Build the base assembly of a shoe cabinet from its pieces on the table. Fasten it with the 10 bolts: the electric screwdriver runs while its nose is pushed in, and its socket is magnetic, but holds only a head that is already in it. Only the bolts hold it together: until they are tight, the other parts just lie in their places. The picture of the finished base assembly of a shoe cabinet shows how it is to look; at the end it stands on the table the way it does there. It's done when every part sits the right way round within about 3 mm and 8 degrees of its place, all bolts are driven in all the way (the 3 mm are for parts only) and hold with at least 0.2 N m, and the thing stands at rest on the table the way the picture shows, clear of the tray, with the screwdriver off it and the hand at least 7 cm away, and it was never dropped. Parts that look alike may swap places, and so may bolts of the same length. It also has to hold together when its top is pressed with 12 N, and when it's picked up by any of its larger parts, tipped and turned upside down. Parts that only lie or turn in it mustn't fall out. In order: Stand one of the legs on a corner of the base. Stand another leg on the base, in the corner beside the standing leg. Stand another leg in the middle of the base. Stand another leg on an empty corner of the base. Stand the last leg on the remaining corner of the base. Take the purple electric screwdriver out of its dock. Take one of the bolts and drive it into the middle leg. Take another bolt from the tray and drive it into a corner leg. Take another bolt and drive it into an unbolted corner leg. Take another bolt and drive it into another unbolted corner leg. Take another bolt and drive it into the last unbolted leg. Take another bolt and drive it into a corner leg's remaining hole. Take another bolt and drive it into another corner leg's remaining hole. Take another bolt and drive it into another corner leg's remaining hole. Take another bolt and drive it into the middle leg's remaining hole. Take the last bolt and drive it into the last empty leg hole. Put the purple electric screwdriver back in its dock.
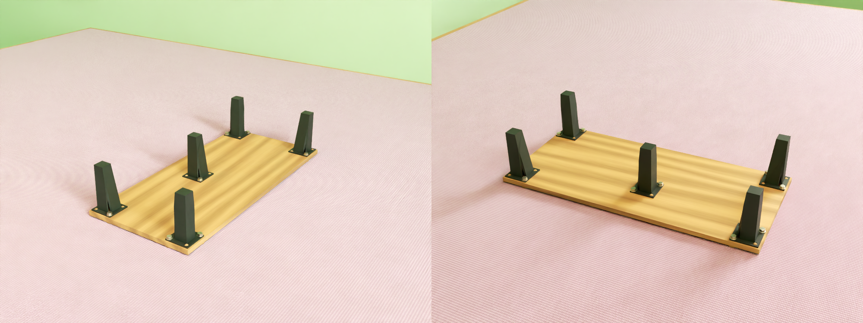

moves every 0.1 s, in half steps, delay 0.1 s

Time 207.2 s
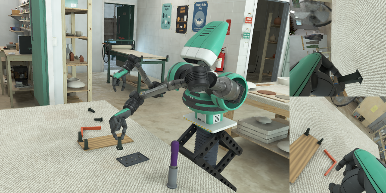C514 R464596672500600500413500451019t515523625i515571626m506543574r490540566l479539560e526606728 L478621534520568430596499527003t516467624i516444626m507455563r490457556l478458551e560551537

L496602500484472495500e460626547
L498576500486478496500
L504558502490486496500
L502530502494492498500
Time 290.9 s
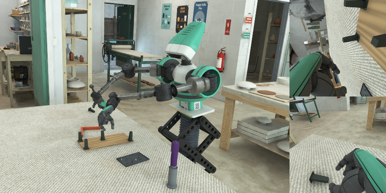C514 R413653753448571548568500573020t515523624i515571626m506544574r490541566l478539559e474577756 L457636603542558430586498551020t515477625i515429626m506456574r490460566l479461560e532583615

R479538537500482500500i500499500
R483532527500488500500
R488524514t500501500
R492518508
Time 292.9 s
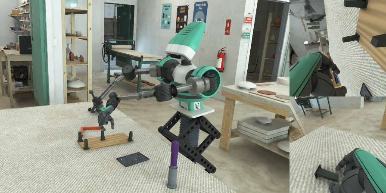C514 R408663760443571542560500580018t515524624i515571626m506544574r490541566l478539559e475582756 L457636604543558430586498551020t515477625i515429626m506456574r490460566l479461560e532583615

hold
hold
R500500500t500504500i500498500
Rt500505500i500497500
R500500500
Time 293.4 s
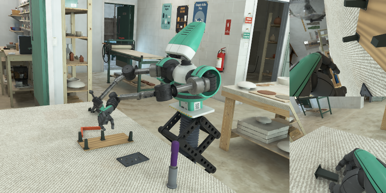C514 R408663760443571542560500580016t515525624i515570625m506544574r490541566l478539559e475582756 L457636603542558430586498551020t515477625i515429626m506456574r490460566l479461560e532583615

Rt500504500i500497500
Rt500504500i500497500
Rt500504500
Rt500504500i500497500
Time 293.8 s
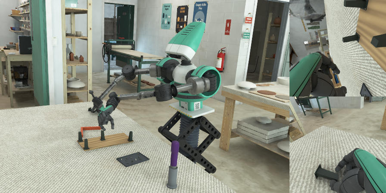C514 R408663760443571542560500580010t516530624i516567625m506543574r490541566l478539559e475582756 L457636603543558430586498551020t515477625i515429626m506456574r490460566l479461560e532583615

Rt499504500i499497500
Rt499504500
Rt499504500i500497500
Rt499505500i500496500
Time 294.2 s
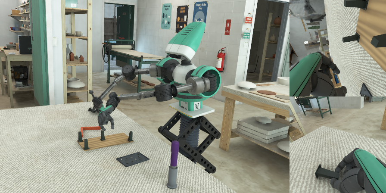C514 R408663760443571542560500580003t515535625i515563625m506543574r490541566l478539559e475582756 L457636603543558430586498551020t515477625i515429626m506456574r490460566l479461560e532583615

Rt500505500
Rt500503499i500498500
Rt500507497i501494498m500500498r500500498l501500499
Rt501511495i502489496m500500497r500500497l501500497
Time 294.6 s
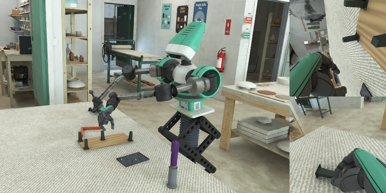C514 R408663760443571542560500580001t516536625i515563626m506543574r490541566l478539559e475582756 L457636603543558430586498551020t515477625i515429626m506456574r490460566l479461560e532583615

Rm500500497
Rt501512497i502489497m500500497r500500497l500500497
Rm500500497r500500497
Ri501490497m500500497l500500498
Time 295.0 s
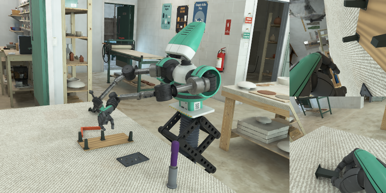C514 R408663760443571542560500580000t516537624i516561625m506544571r490540562l479539556e475582756 L457636603543558430586498551020t515477625i515429626m506456574r490460566l479461560e532583615

Rm500500497r500500497l501501498
Ri501489496m500500497l501501498
Rm500500497r500501497l500501498
Rm500500497l500500498
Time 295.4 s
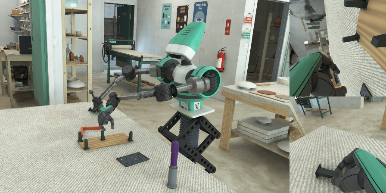C514 R408663760443571542560500580000t516538625i515562625m506544567r490540559l479540553e475582756 L457636603542558430586498551020t515477625i515429626m506456574r490460566l479461560e532583615

Rm500500497l500501498
Rm500501498r499501498l500501499
Rm500501498
Rr499501499
R500494500r500501499
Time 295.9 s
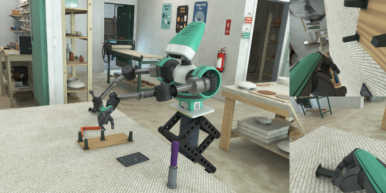C514 R408663760443571542560500580001t516538625i515562625m506545563r490542556l479541551e475582756 L457636603543558430586498551020t515477625i515429626m506456574r490460566l479461560e532583615

R500484500
R500470500
R500454500r500501500
R500452500
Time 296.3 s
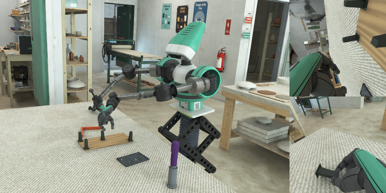C514 R408659760443571542560500580001t516538625i515562625m506545563r490543556l478542551e475580758 L457636603543558430586498551020t515477625i515429626m506456574r490460566l479461560e532583615

R500462500
R502476500
hold
hold
